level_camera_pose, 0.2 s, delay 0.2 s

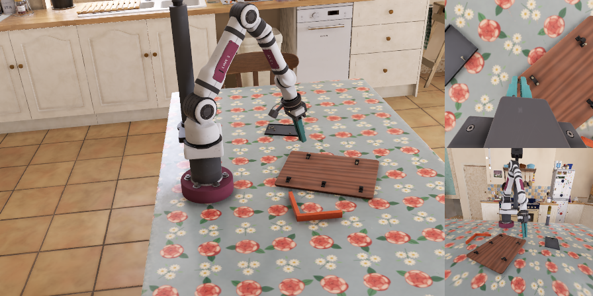R 238 754 1510, 26 96 11, 39 0 -92, 6. Camera 819, -3 46 89, 100 7 0
R559688627526596511539500408006

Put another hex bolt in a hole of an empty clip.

R558689615511599506556499417000
